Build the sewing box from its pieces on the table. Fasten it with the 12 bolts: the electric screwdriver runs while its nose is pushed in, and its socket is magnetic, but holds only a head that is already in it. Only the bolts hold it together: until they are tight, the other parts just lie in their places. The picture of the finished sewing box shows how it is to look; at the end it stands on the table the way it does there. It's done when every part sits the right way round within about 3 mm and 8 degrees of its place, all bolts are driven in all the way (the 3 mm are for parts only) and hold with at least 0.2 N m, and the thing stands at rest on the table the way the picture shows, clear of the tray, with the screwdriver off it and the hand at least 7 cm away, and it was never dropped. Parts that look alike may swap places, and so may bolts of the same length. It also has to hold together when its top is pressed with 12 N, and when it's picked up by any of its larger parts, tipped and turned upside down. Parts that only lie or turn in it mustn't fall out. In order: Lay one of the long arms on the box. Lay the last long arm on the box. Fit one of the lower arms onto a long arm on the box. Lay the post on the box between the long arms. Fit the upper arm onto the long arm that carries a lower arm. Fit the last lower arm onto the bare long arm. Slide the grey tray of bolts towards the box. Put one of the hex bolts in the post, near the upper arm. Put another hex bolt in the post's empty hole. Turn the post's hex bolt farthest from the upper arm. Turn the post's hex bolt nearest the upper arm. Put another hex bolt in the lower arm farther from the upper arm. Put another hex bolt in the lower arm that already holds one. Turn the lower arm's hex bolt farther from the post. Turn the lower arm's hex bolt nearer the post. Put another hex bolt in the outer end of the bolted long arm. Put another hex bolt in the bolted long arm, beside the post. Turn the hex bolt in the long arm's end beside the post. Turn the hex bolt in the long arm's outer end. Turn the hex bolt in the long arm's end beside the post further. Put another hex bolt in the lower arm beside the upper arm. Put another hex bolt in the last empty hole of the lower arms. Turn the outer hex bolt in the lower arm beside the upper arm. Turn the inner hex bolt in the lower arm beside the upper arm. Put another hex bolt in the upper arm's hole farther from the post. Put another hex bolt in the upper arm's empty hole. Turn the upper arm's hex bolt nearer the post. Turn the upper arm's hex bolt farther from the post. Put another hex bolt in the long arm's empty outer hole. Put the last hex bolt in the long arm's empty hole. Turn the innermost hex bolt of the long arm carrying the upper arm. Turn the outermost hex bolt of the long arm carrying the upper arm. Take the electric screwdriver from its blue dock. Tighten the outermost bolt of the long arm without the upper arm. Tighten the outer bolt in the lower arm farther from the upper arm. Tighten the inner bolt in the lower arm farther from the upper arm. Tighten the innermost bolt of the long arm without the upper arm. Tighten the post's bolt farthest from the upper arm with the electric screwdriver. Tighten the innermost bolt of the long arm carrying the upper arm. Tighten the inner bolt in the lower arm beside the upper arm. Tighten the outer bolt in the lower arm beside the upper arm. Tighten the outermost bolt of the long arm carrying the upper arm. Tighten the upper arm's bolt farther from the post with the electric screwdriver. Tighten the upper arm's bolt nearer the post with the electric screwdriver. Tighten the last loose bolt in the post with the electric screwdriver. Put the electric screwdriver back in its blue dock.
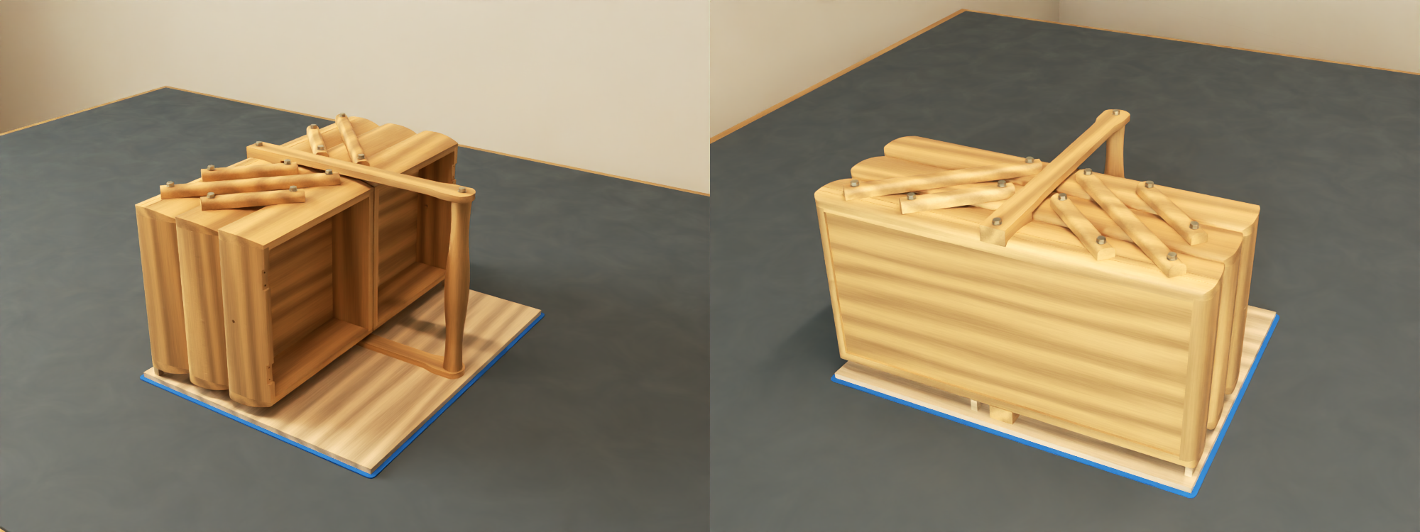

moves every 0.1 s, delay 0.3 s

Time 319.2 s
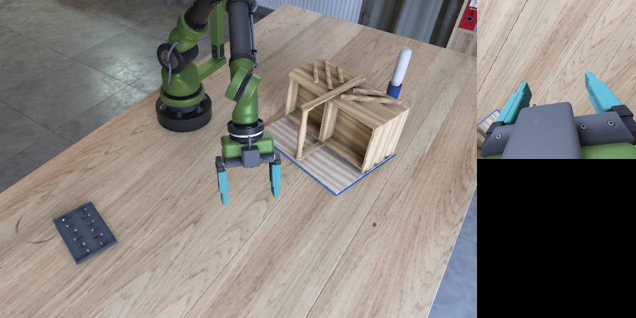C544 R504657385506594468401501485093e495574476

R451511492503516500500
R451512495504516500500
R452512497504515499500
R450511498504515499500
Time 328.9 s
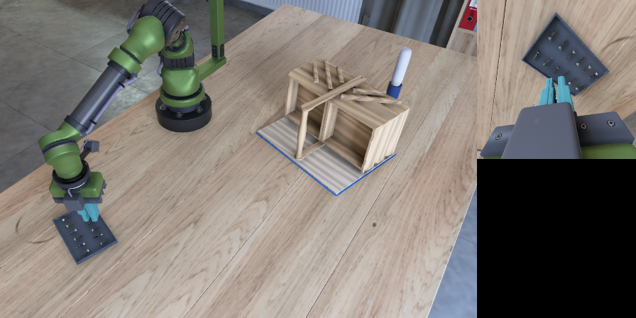C544 R419681393499600510400499495008e463589441

R505501503503482501500
R506501502503482501500
R505503501503482501500
R505507501503482501500
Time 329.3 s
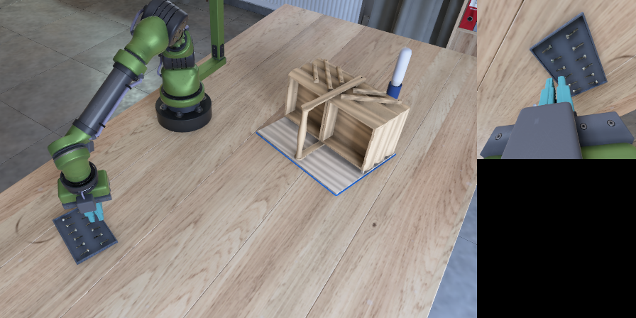C544 R421682394494599514406499467008e464588442

R504510501503487501500
R501511501502494501500
R500509500500498500500
hold
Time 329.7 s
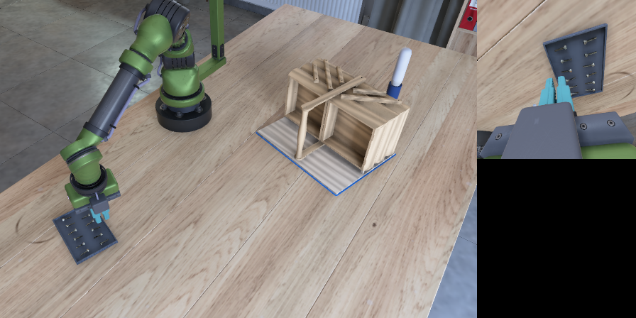C544 R423684394489598516418500443008e465588442

hold
hold
hold
hold
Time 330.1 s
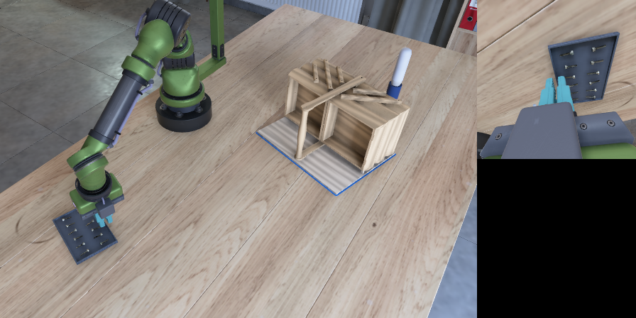C544 R424687395487598516421500438008e465589441

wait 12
R500501500
R500503500
R500504500
R500504500
R500503500
R500503500
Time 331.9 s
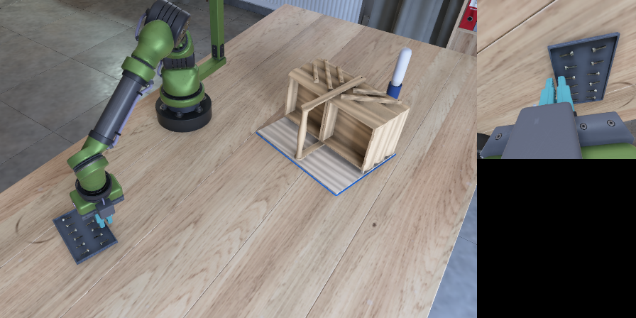C544 R423688395487598516421500438008e465589441

R500503500
R501503500
R501503500
R500503500
